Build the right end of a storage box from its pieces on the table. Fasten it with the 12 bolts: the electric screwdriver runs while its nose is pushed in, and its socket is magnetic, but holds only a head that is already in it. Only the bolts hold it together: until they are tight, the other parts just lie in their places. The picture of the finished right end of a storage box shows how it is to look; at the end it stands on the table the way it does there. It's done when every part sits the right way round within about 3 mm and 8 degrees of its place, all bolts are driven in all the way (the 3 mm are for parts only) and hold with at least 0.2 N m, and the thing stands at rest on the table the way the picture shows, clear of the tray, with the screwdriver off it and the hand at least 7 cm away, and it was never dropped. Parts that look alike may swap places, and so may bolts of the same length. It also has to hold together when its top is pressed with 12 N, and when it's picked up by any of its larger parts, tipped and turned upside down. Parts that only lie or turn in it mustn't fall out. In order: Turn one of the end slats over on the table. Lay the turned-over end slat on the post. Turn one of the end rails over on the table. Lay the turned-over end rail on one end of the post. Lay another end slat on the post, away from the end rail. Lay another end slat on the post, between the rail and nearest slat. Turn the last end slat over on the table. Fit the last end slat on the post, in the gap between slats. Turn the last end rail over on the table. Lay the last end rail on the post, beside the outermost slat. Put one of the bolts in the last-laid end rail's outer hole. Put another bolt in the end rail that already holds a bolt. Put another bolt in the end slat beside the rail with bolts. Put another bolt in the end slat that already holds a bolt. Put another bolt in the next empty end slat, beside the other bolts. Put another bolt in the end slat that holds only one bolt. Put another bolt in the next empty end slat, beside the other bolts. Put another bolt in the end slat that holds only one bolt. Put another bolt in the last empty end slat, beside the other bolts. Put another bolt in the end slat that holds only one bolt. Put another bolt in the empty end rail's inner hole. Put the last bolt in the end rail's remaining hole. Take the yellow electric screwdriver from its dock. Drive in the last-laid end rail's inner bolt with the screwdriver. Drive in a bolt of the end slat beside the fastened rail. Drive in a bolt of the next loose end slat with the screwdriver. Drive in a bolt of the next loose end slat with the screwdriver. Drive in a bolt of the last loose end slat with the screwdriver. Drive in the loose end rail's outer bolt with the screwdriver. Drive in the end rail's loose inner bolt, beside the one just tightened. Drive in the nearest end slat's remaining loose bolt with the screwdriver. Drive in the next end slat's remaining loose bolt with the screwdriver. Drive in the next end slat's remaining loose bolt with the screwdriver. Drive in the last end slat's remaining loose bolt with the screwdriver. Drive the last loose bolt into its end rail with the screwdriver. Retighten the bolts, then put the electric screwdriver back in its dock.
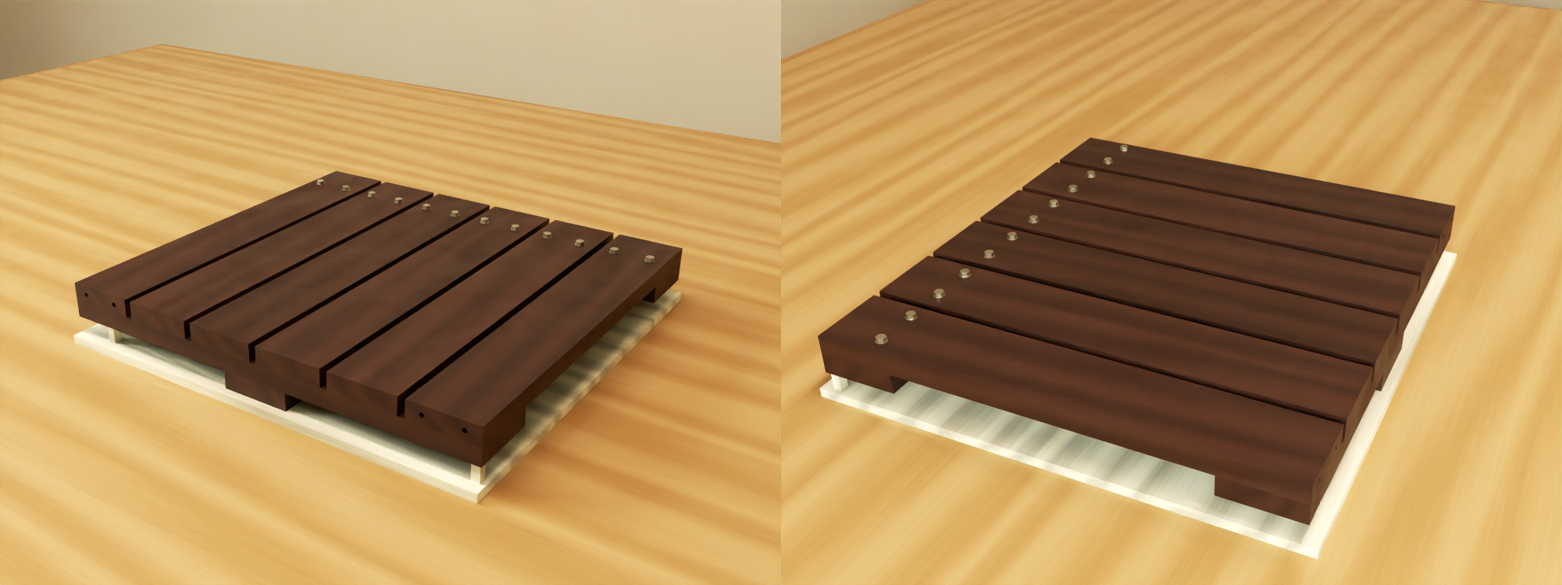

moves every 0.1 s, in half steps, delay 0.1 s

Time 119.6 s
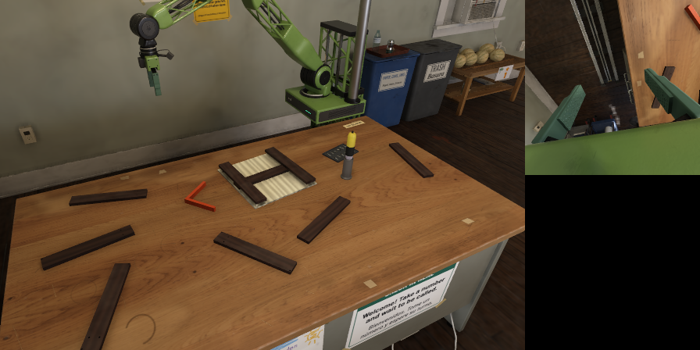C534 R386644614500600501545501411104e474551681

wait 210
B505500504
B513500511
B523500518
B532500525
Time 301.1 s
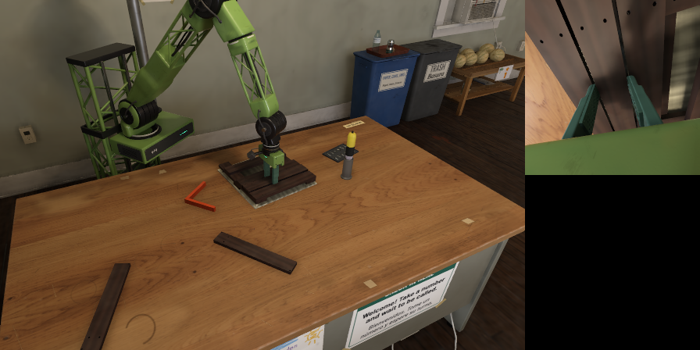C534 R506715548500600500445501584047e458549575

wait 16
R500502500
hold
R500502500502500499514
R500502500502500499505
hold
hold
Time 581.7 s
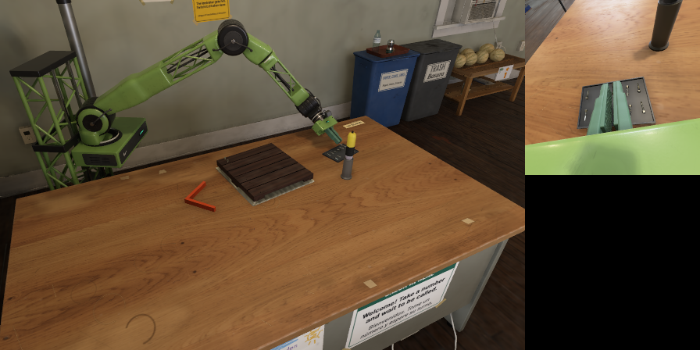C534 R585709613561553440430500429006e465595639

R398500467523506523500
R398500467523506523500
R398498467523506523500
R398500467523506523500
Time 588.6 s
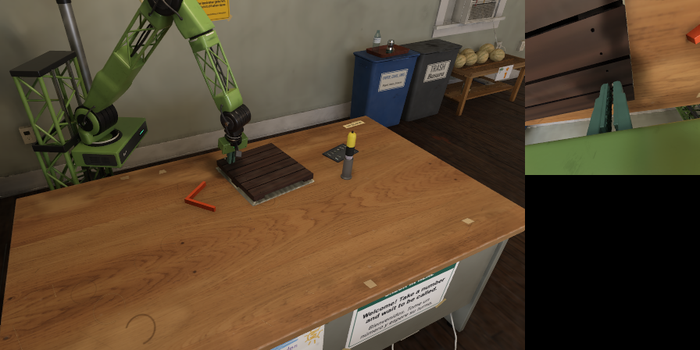C534 R464712576486596523417501445006e424548579

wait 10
R500496500
R502496499
hold
hold
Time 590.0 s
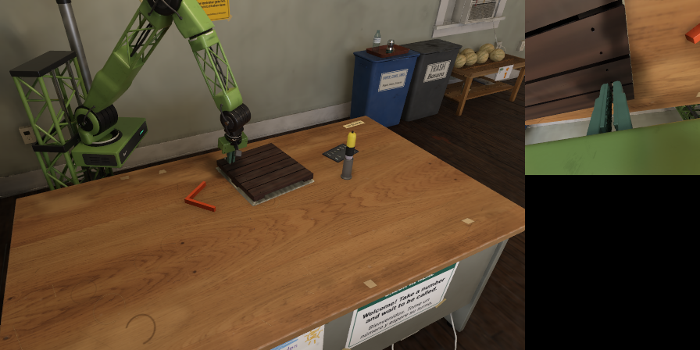C534 R464711576486596523417501445006e423547579

hold
R503502500
R503504500
R500504500
R498504501
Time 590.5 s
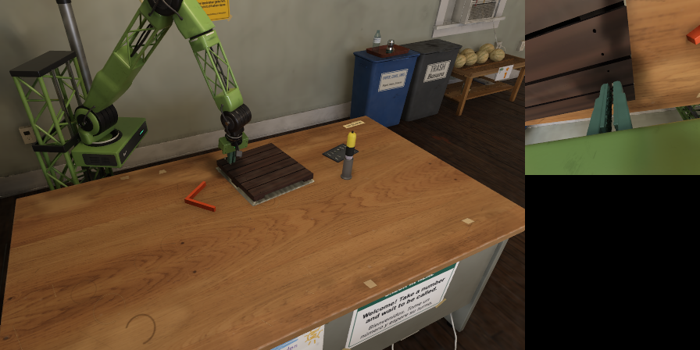C534 R464712576486596523417501445006e424548579

hold
hold
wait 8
R500502500
R500504500
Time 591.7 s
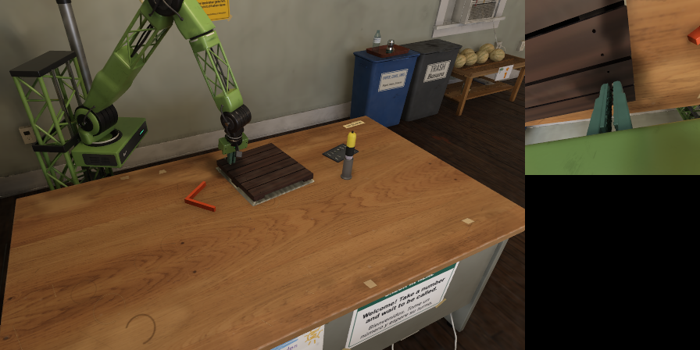C534 R464712576486596523417501445006e424548579

R500506500
hold
R500504500
R500506500
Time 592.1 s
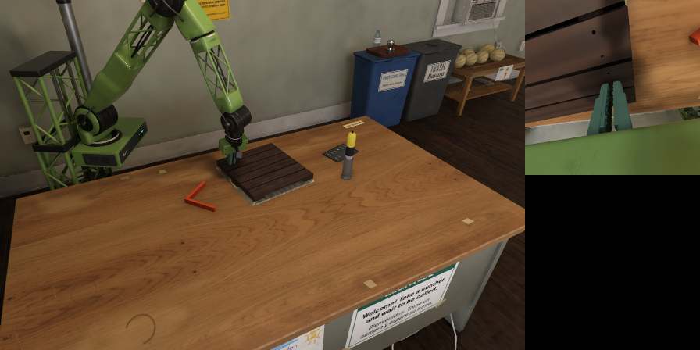C534 R464713576486596523417501445006e425549579

R500508500
R500506500
R500504500
R500504500
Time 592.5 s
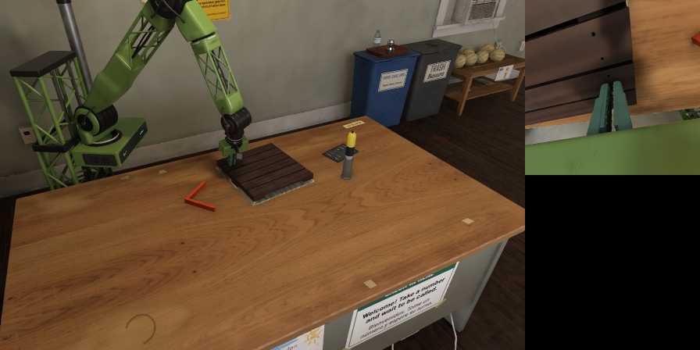C534 R464715576486596523417501445006e426550579

R500504500
R498506501
R500500500
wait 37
R500500500500500500515
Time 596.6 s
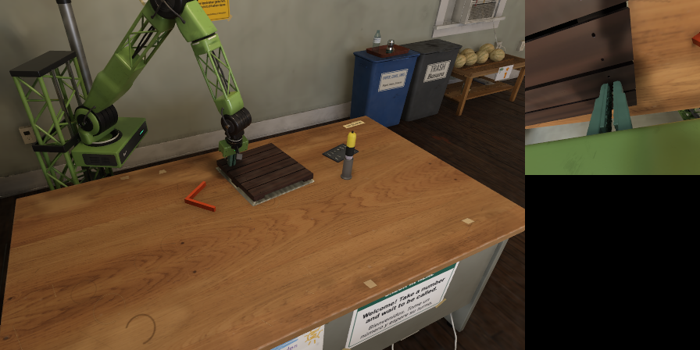C534 R464715576486596523417501445006e426550578

R498500501500500500507
hold
hold
R500500500
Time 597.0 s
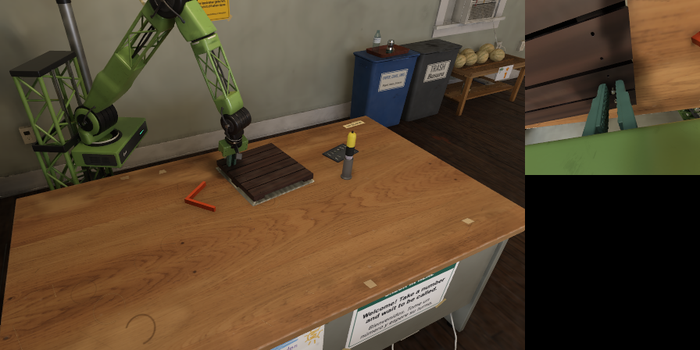C534 R464715576486596523417501445013e426550579

R500480500
R506460501499500498500
R531458510493498493500
R561470521486496490500
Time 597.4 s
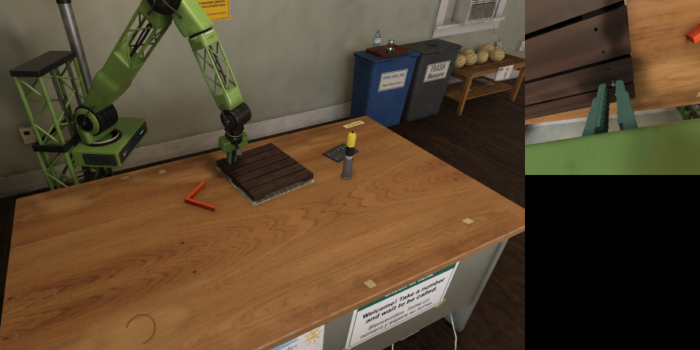C534 R465709577487597522417501445013e423547580

R583488527479494488500
R593504527477494485500
R597512527476494483500
R598510528476494480500
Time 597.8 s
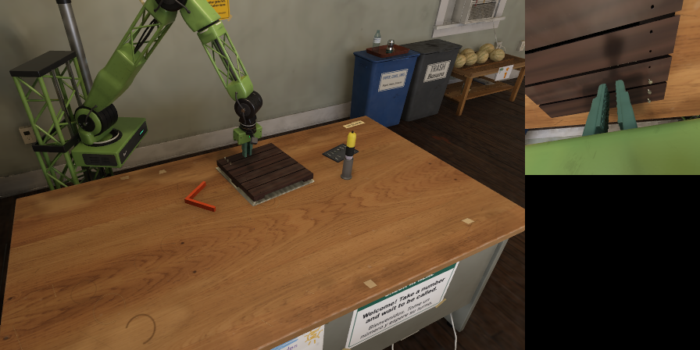C534 R484708582496600506419500441013e425546591

R598510531476494480500
R600510530476494480500
R601510529476494480500
R600510530476494480500
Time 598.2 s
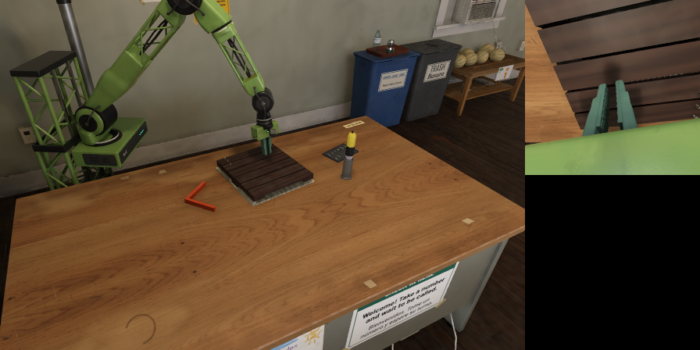C534 R505709589510599489422500437013e433551602

R600510530476494480500
R600504530478494479500
R601504532478494479500
R602506533478494479500
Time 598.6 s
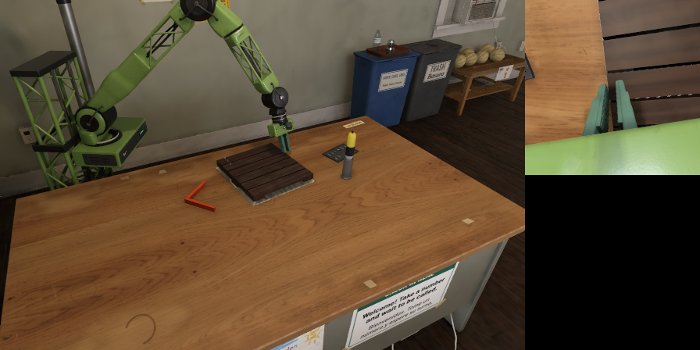C534 R527711595525593473425500433013e441559613

R601508532477494477500
R601506532477494477500
R602506533478494479500
R602506530479494478500
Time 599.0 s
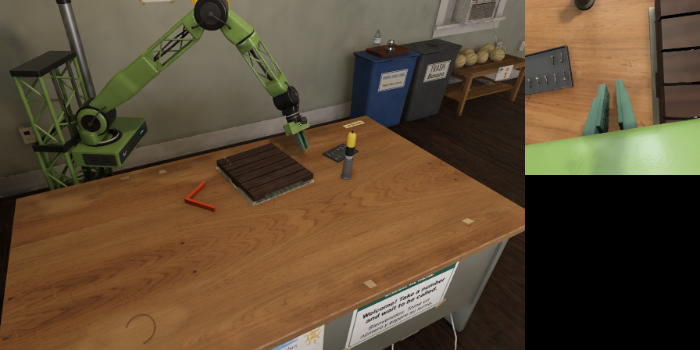C534 R549712603539583460429500430013e450569623

R601506532478494476500
R599506533478492476500
R600506534478492476500
R601504532478494476500
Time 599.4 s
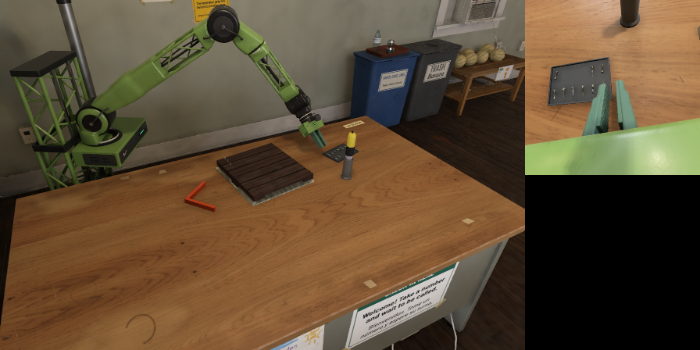C534 R571713610554568451432500426013e459582632

R601506532478494476500
R599504533478494476500
R596504532481494477500
R590508534482494478500
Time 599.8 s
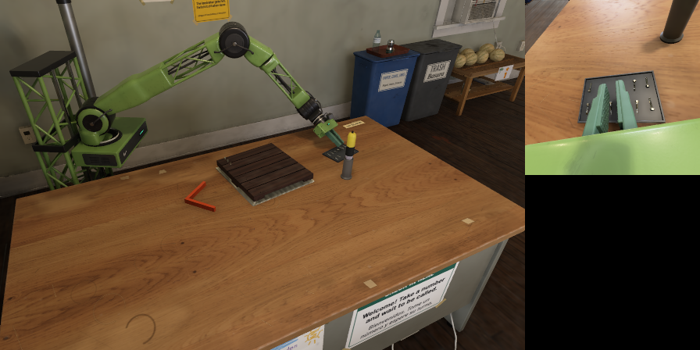C534 R593713618566550444435500424013e467600640

R562522522486494483500
R533534509493496490500
R514528500497498495500
R506520498
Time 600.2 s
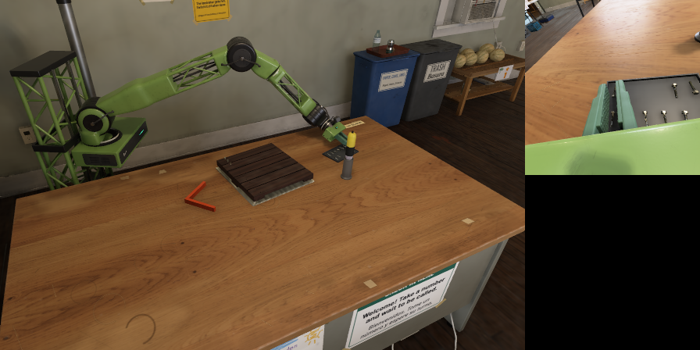C534 R605718622572540443438500422013e474616644

R502510499
R499502498
R494502495
R490502493
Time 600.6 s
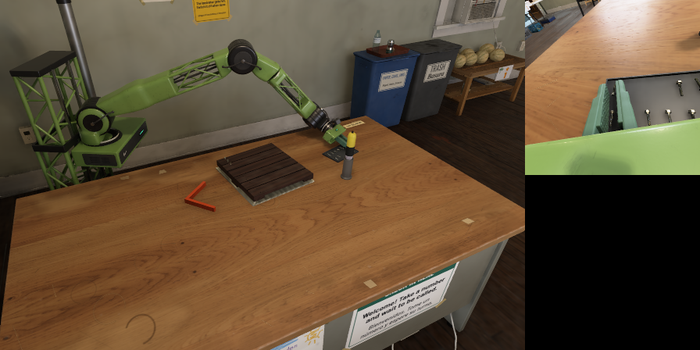C534 R605720622572539443438500422013e475618644

hold
hold
R499504498
R498508501
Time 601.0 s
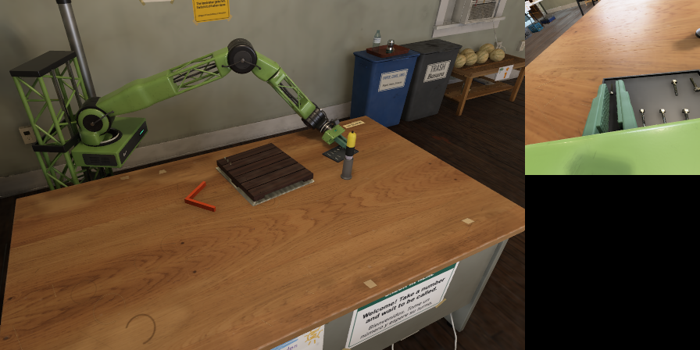C534 R604720621572539443438500422013e474617644

hold
hold
hold
hold
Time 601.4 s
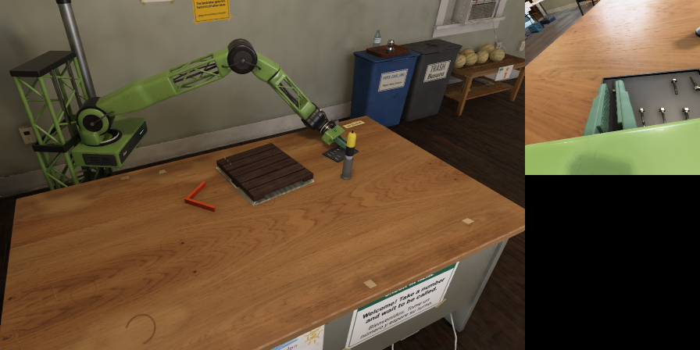C534 R603721621572538443438500422013e474618644

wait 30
R500504500
R502502499
hold
hold
R500504500
hold
R502504499500500500494
R502504499500500500494
R502504499500500500494
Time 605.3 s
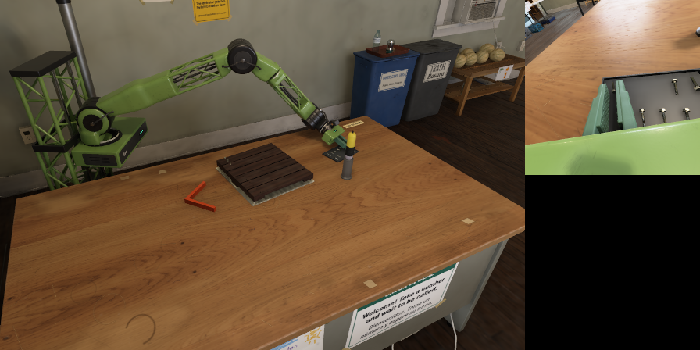C534 R604721621572538443438500422013e474618644

hold
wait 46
R500494500
R499472498501500502500
R487450492502502503500
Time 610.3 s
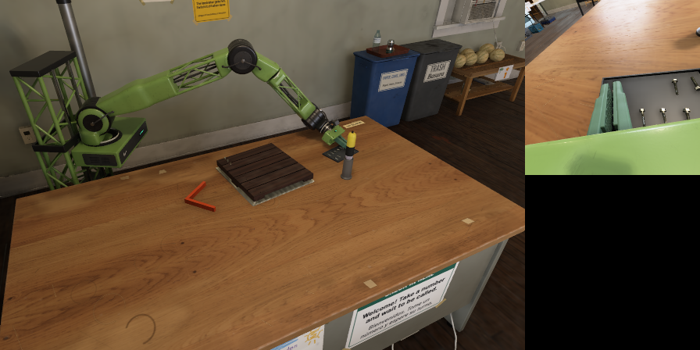C534 R604721621572538443438500422006e474618644

R461440483509502509500
R438452475513504515500
R420472466518506519500
R409496464521506522500
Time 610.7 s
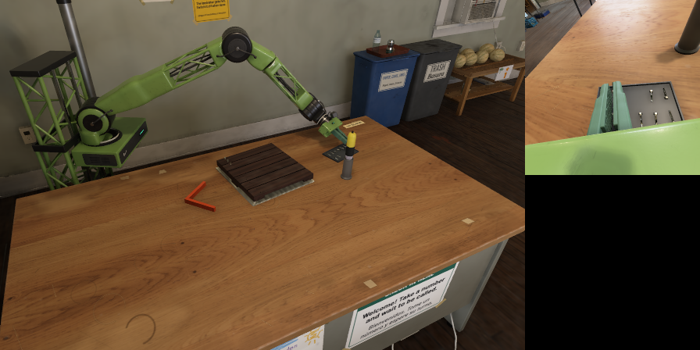C534 R596709617569546444436501423006e468602641

R402498462521506522500
R399496461522506524500
R398500460522506524500
R398500460522506524500
